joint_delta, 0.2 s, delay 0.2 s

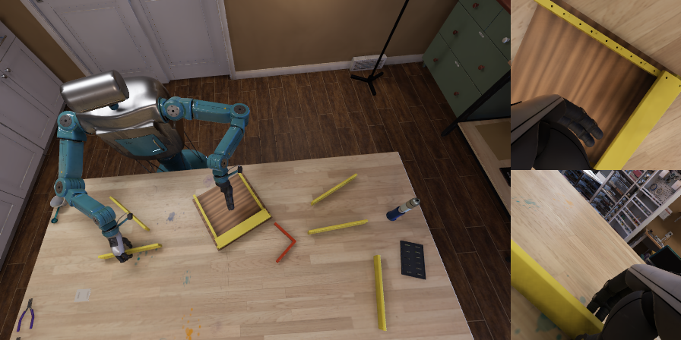R joints 75 16 -64 79 27 -73 53, 673 -66 40, 8 0 -100, 100 6 8, 28, tips 15 25 125, 21 68 125, 4 68 125. L joints 48 79 -32 114 66 -69 -138, 565 441 140, 93 10 -35, 34 13 93, 45, tips 15 -17 124, 21 -77 125, 4 -77 125. Torso joints 188. Base. Camera 917 564 1157, -46 1 -89, 13 99 -6

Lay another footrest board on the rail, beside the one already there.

R499500500501500500500488t500507500i500495500m500495500 L500500500500500500500499t500500500i500500499m500499500 B500500500
